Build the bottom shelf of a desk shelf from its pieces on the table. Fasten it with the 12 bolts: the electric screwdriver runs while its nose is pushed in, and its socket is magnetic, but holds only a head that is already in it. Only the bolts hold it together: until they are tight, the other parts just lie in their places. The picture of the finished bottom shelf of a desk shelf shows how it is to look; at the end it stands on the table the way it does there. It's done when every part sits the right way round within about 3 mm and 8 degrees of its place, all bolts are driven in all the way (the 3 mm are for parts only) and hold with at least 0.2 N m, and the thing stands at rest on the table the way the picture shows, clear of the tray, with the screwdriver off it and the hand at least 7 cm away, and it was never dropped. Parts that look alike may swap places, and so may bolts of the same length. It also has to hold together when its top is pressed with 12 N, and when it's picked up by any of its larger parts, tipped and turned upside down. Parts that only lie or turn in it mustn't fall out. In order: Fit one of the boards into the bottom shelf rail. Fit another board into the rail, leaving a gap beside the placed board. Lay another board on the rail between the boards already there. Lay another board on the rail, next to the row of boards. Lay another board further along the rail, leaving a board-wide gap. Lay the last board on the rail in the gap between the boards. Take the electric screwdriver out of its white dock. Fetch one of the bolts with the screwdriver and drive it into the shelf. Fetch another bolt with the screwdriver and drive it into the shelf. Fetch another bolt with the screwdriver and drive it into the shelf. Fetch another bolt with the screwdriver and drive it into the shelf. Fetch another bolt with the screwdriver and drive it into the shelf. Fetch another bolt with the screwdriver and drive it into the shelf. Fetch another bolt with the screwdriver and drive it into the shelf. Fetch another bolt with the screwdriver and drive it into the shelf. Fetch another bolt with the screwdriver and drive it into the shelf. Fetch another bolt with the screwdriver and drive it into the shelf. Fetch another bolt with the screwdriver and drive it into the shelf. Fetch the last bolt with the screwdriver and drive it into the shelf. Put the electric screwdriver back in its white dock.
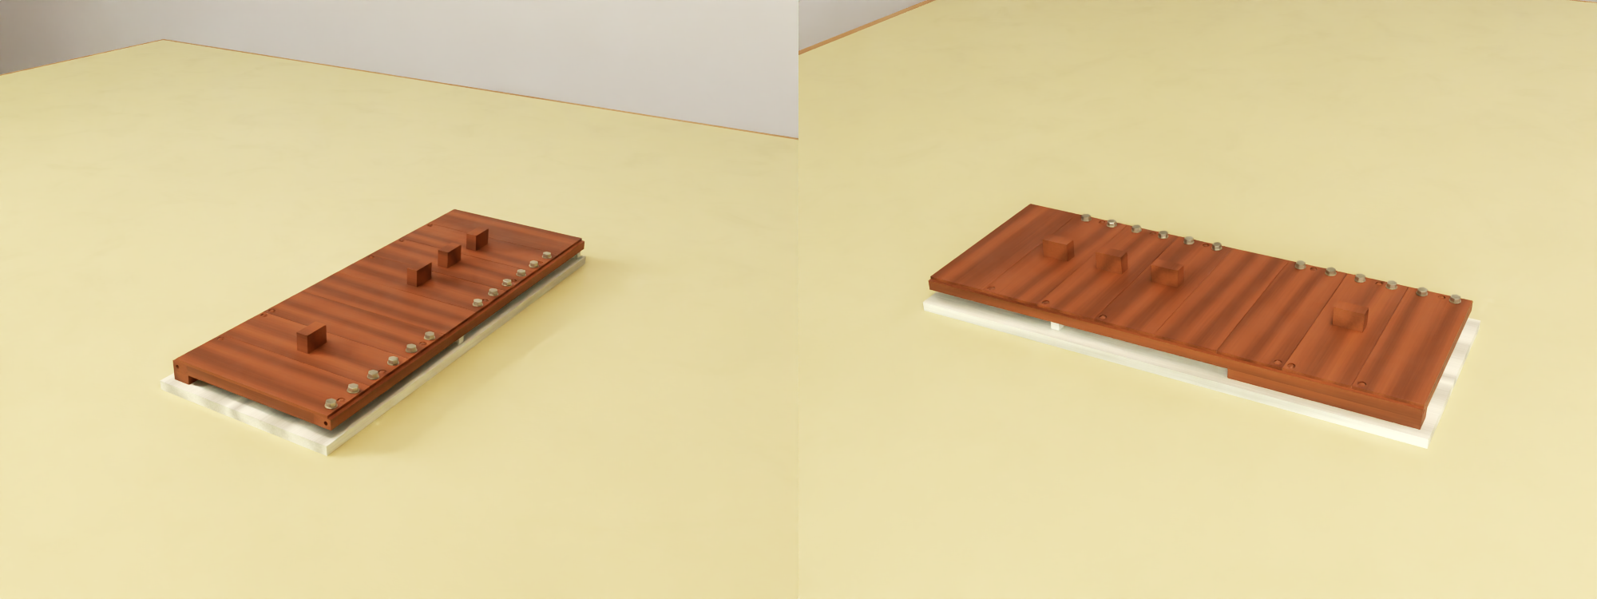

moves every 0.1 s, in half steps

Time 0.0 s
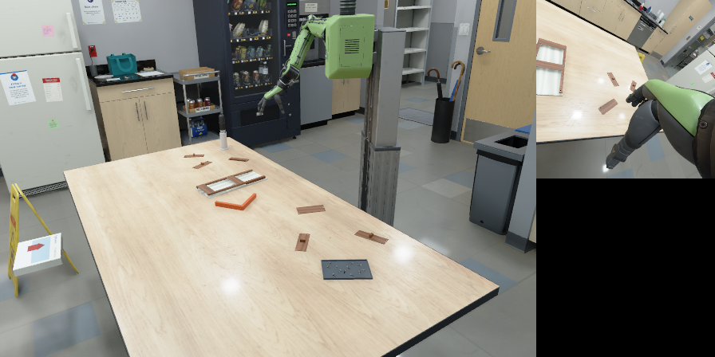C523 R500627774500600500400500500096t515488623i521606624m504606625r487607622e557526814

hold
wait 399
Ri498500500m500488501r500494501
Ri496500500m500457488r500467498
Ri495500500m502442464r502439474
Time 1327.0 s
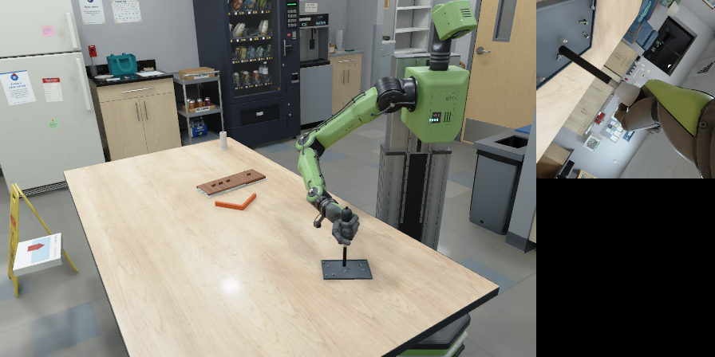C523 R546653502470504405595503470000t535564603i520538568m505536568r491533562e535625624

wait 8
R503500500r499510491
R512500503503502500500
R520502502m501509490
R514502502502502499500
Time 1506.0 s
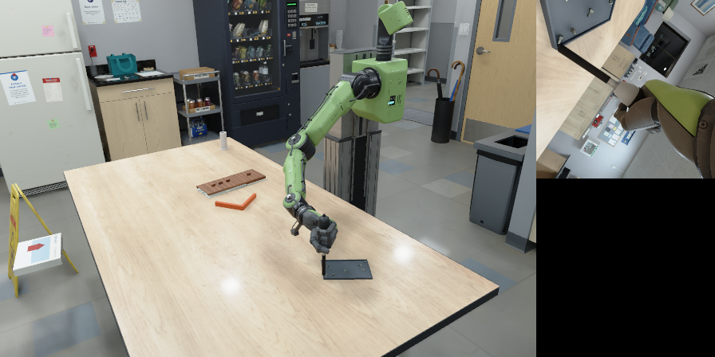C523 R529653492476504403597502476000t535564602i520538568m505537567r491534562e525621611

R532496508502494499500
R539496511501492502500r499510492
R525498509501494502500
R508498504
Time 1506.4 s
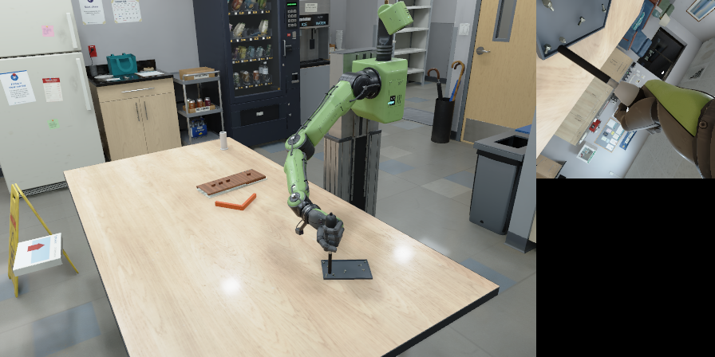C523 R535653493480504402598503480000t535564602i520538568m505537567r490534562e524621613

hold
hold
Rm500509491
Rr500510492
hold
hold
hold
hold
Rm501509490
Rr499510492
hold
hold
hold
Rm500509490
hold
Rm499509490
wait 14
Rr498510492
Rm500509490
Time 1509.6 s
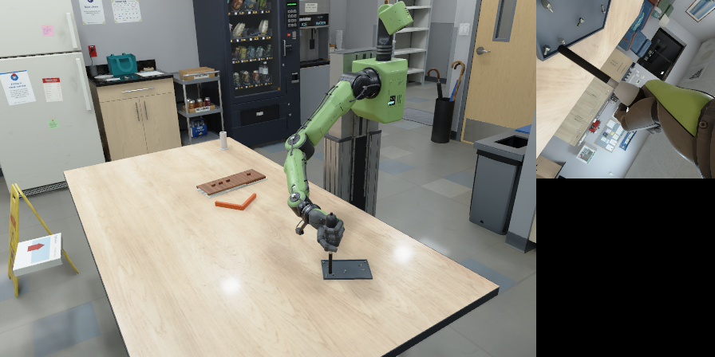C523 R535653493480504402598503480000t535564602i520538568m506537567r490534562e524621613

hold
Rr499510492
hold
hold
hold
hold
Rm501509491
Rr500510492
hold
hold
hold
Rm500509490
Rr499510492
Rm499509490
hold
hold
hold
Ri501507491
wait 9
Rr498510492
Rm500509490
hold
Ri501507490r499510492
hold
hold
hold
hold
hold
hold
Rr500510492
hold
hold
hold
hold
hold
Rr499510492
R504498502
R514500502500498497500
R518504504
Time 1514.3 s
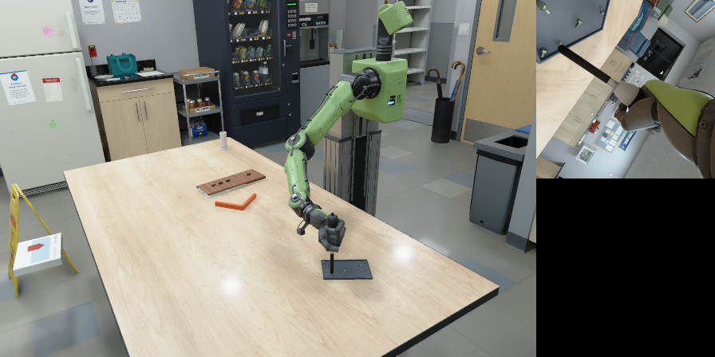C523 R537653493481504402598501481000t535564602i520538568m505537567r491534562e525622613

R512504503
R504502502
R501500502
R501502502i500506490
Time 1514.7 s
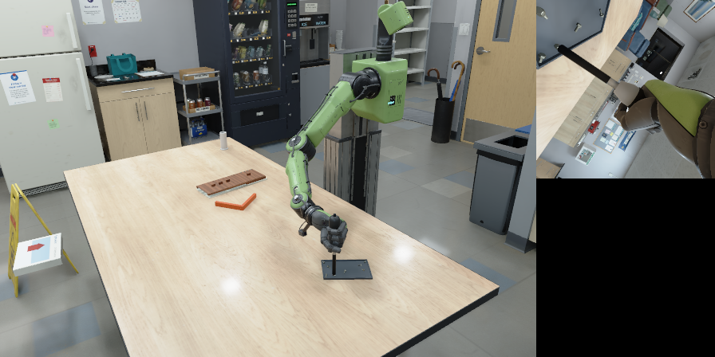C523 R538654493481504402598501481000t535564602i520538568m505537567r491534562e525623613

R500502500500502500500
R502504499
R512502499m501509490
R520502500
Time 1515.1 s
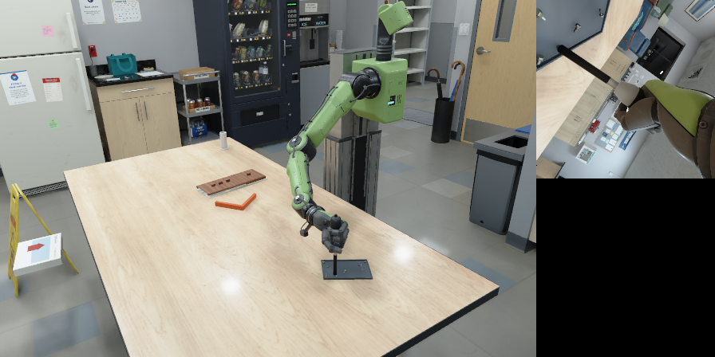C523 R539654493480504402598502480000t535564602i520538568m506537567r491534562e526623613

R523502500t499502499
R523500500
R523500500t499503499i501506490
R523500497t499502499m500509490
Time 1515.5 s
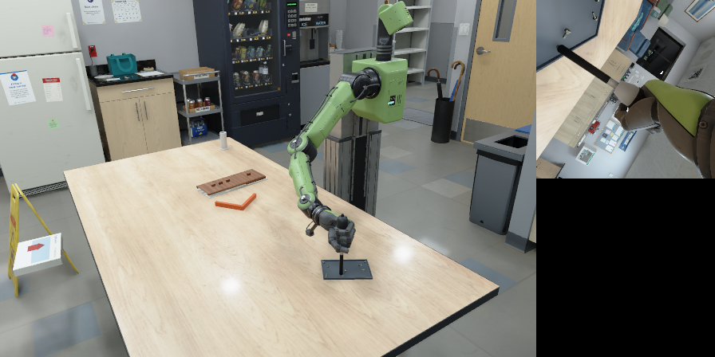C523 R544654493480504402598502480000t535564602i520538568m506537567r491534562e527625613

R522502498
R524502499t500501499
R524502499
R522502498
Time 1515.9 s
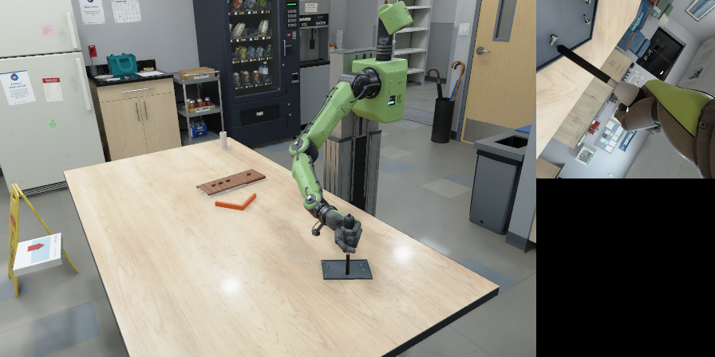C523 R548654493480504402598502480000t535564602i520538568m506537567r491534562e528626614

R520502497500502500500
R520502497m499509491
R523502497
R523502497
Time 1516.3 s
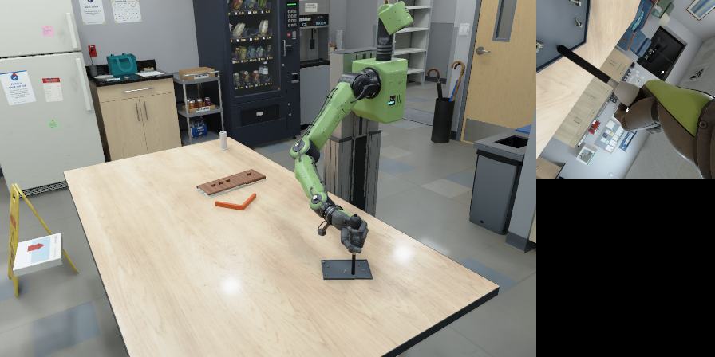C523 R553654493479504402598502479000t535564602i520538568m505537567r491534562e529628614

R522502498r499510492
R522502498
R522502496500502500500
R522502496m500509490
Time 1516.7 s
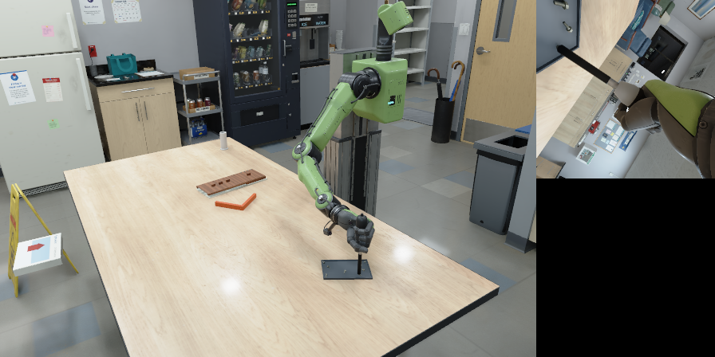C523 R557654493478505403597502478000t535564602i520538568m505537567r491534562e531630614

R523502497
R523502497
R522500496500502500500
R521500494i501507490
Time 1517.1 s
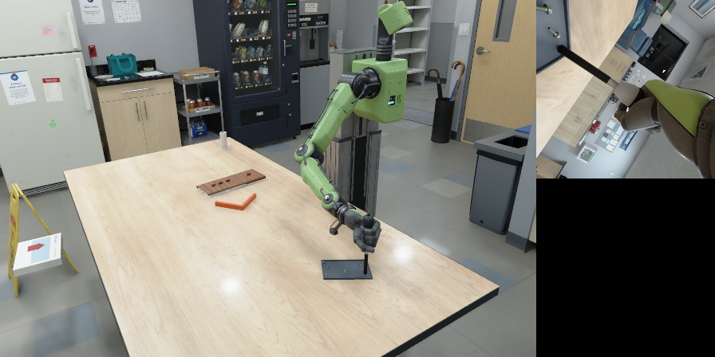C523 R561654493477505403597502477000t535564602i520538568m505537567r491534562e533632614

R514500492500502500500m501509490
R507500492500502500500
R502502493
R502502493
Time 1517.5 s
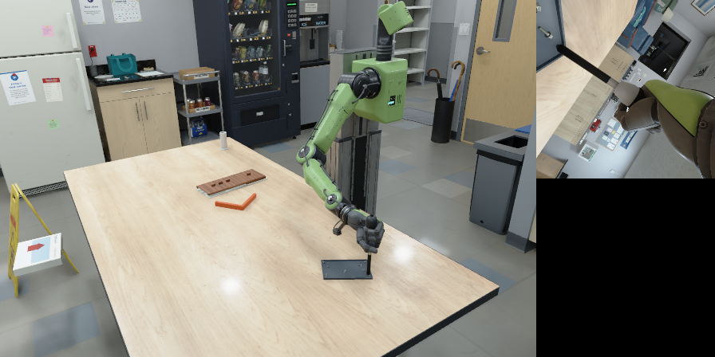C523 R563654492475505403597502475000t535564602i520538568m506537567r491534562e535633614

R501500494500500500500e508504497
hold
R500498497
R503498500m500509491
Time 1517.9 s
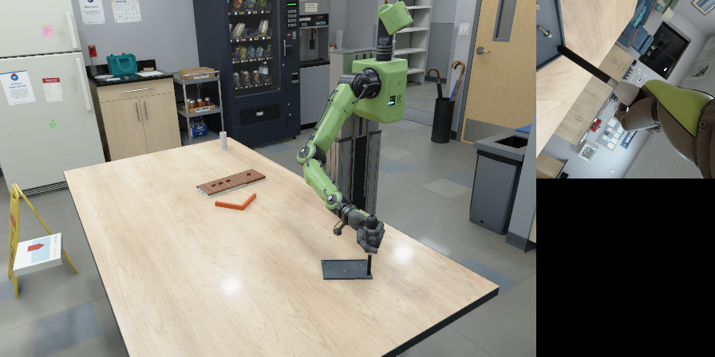C523 R563654492475505403597502475000t535564602i520538568m506537567r491534562e535633613

R500496500
R502494499
R502490499
R497490500m499509490
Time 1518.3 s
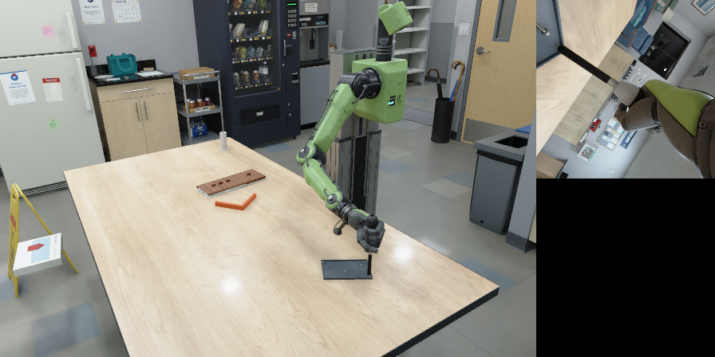C523 R563653491475504403597502475000t535564602i520538568m506537567r491534562e535633613

R487492500500498500500
R483494501
R488496501
hold
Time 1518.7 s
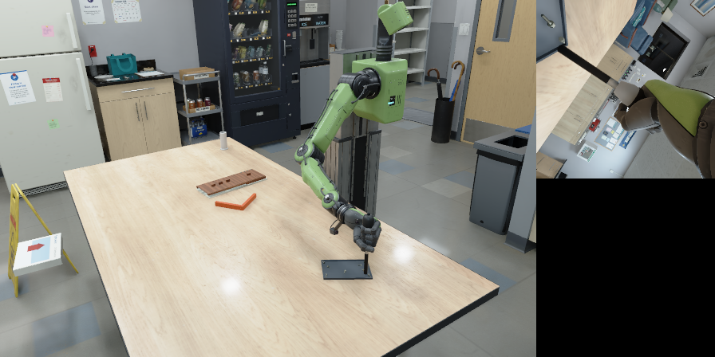C523 R560653491476504403597502476000t535564602i520538568m505537567r491534562e534631613

hold
R501498502
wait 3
Ri501507491
Rm500509491
hold
hold
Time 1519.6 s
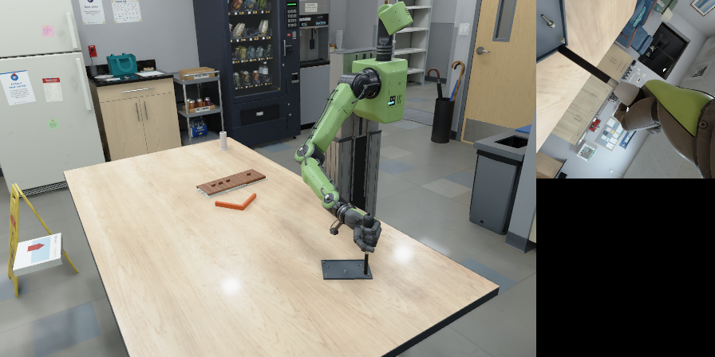C523 R561653491476504403597502476000t535564602i520538568m506537567r491534562e534631613

hold
hold
hold
Rm501509490
hold
hold
hold
hold
Rm500509490
Ri501506490
hold
Rm499509490
hold
hold
hold
hold
hold
hold
hold
hold
hold
hold
Rm500509490
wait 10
Ri500507490
hold
hold
Rm501509490
Rt499502499
hold
hold
Rm500509490
Ri501507490
hold
hold
hold
hold
Rm499509490
hold
hold
hold
hold
hold
hold
Ri502507490
hold
Rm500509490
hold
hold
hold
Ri501507490
hold
hold
hold
hold
Ri500507490
hold
Rm501509490
hold
hold
hold
hold
R510500503
R521502504m500509490
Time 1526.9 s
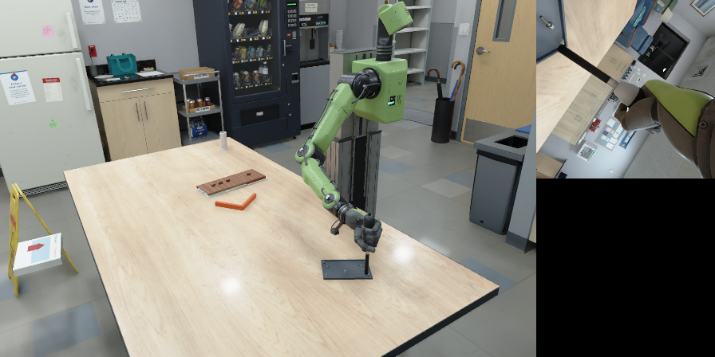C523 R561653491476504403597502476000t535564602i520538568m506537567r491534562e534632613

R518502504503502500500i501507490
R508502504
R502502503m499509491
R500502503
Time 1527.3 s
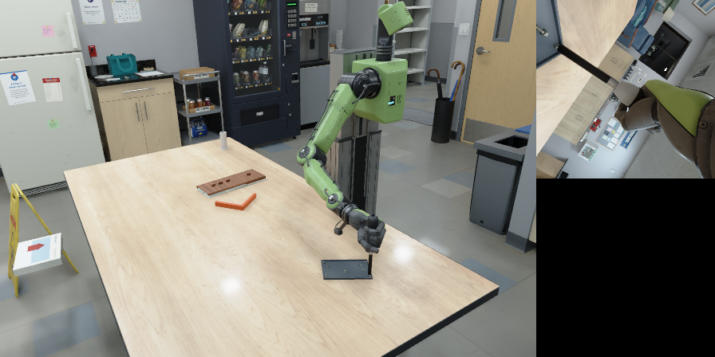C523 R564654492475504403597502475000t535564602i520538568m505537567r491534562e536633613

R498502501
R498504501
R498504504
R496504508500496500500
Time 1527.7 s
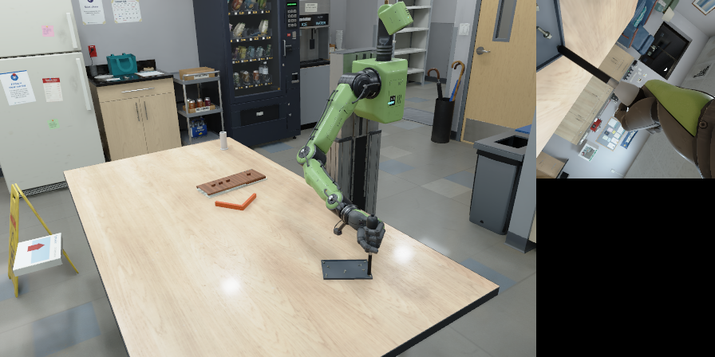C523 R563654492475505403597502475000t535564602i520538568m505537567r491534562e535633614

hold
R499502498500500500500i502506490m500509490
R501502494501504502500
R502502493
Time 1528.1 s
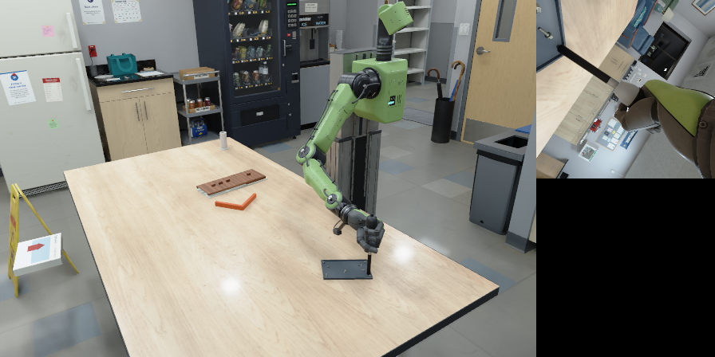C523 R563654492475505403597503475000t535564602i520538568m505537567r491534562e535633614

hold
hold
R500500497i501507490
R502498499
R500496500500498500500
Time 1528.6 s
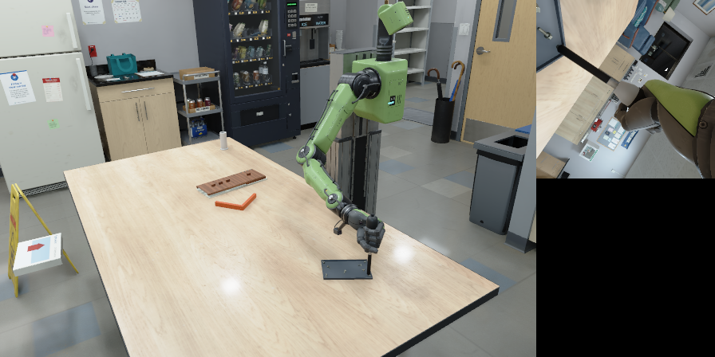C523 R563654492474505403597503475000t535564602i520538568m505537567r491534562e535633614

R500494500
R502492499m501509490
R502490499
R494490495500500500500
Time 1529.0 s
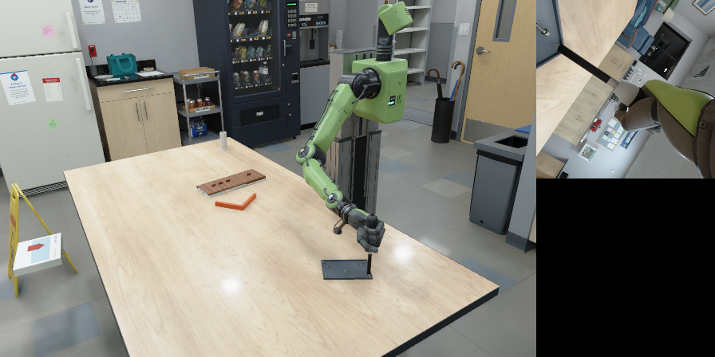C523 R563653492475505403597502475000t535564602i520538568m506537567r491534562e535633613

R484492492500502500500i500507490
R485494494500502500500
R493498498m500509490
hold
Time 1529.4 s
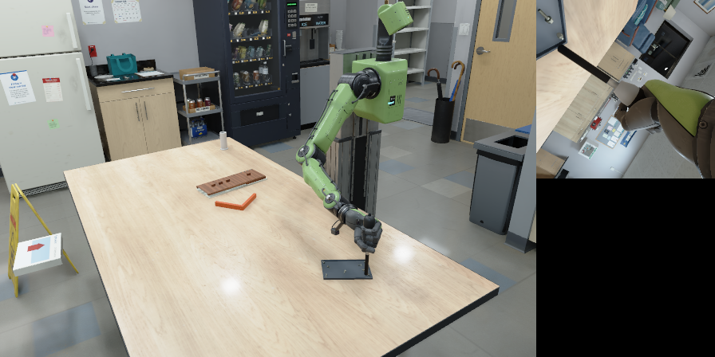C523 R560653490474504404596502474000t535564602i520538568m506537567r491534562e535632612

hold
Rm499509490
hold
hold
hold
hold
Ri501507490
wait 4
Rm500509491
hold
Ri502507491
hold
Rm501509490
hold
hold
hold
Ri501507490m500509490
hold
hold
Ri500507490m499509490
hold
hold
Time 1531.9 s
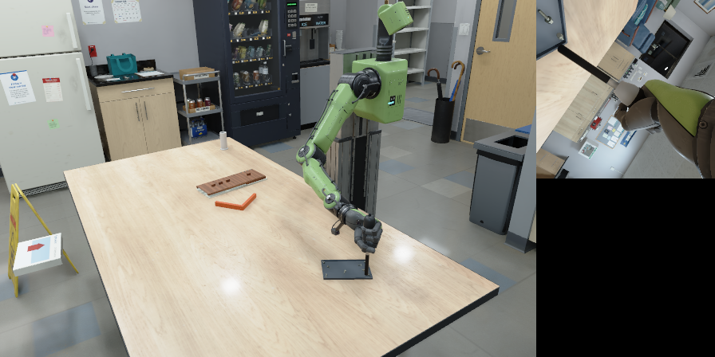C523 R561653490474504404596502474000t535564602i520538568m505537567r491534562e535632612

hold
hold
hold
hold
hold
hold
Ri501506490
Rm500509490
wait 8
Rm501509490
hold
hold
hold
Rm500509490
hold
hold
hold
hold
Rm499509490
hold
hold
hold
hold
Ri501506490
hold
hold
hold
hold
Rm500509490
hold
hold
hold
hold
hold
hold
Rm501509491
hold
hold
hold
hold
Rm500509490
hold
hold
Rm499509490
hold
hold
hold
hold
hold
R501492502
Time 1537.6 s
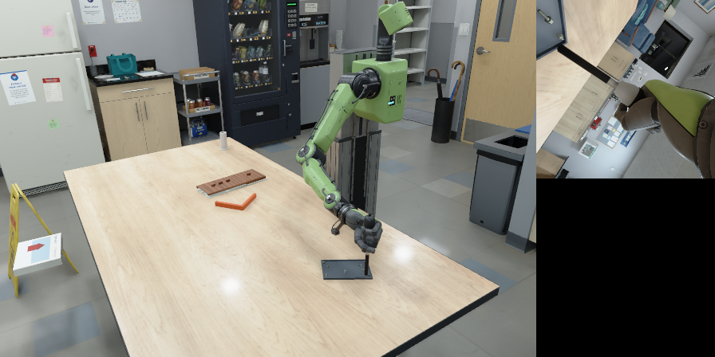C523 R561653490474504404596502474000t535564602i520538568m505537567r491534562e535632612

R501484502i501507490
hold
R501492504
hold
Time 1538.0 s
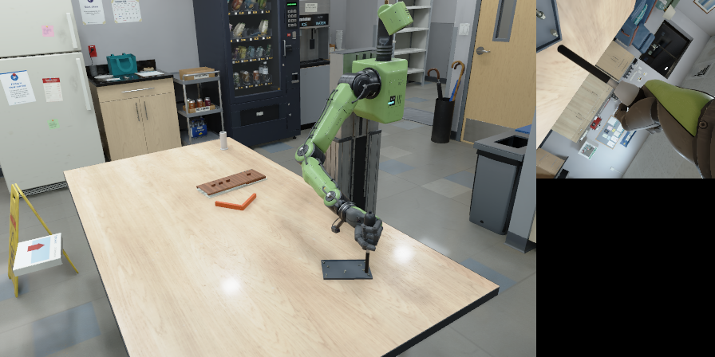C523 R561651490474504404596502474000t535564602i520538568m505537567r491534562e534631612

hold
Rm500509490
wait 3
R501488502e500488500
R500470503e500472500
R500454503e498454501
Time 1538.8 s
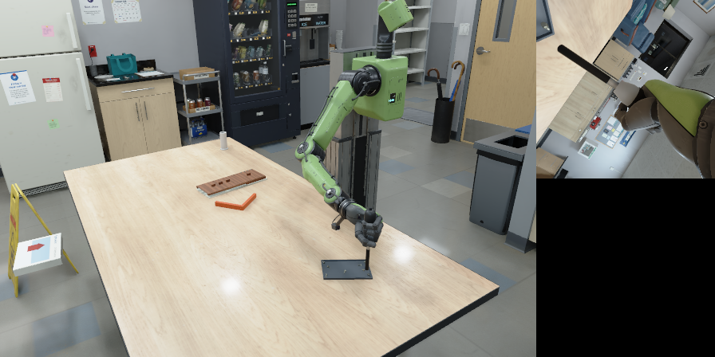C523 R561647490474504404596502474000t535564602i520538568m505537567r491534562e534628612

R501446504e498444501
R501438504e498438501
R500436503m501509491e501434502
R500442503e504436502
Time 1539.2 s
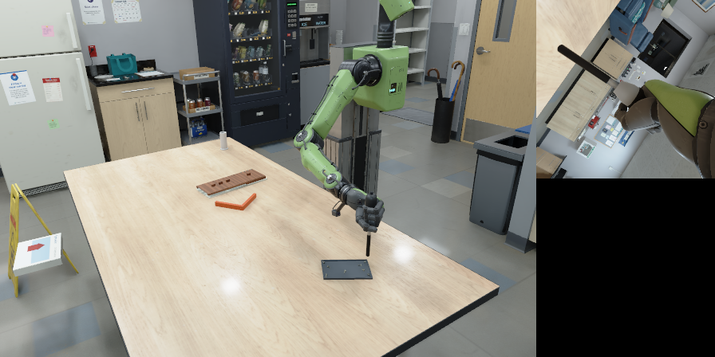C523 R561634490474504404596503474000t535564602i520538568m506537567r491534562e533617612

R500450503e507442502
R501464504e510452503
R501480504m500509490e510470503
hold
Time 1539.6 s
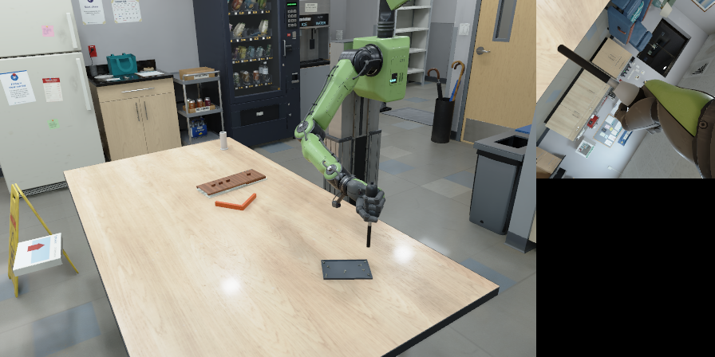C523 R561628490474504404596502474000t535564602i520538568m506537567r491534562e534609612

hold
hold
Rm499509490
R500496503
hold
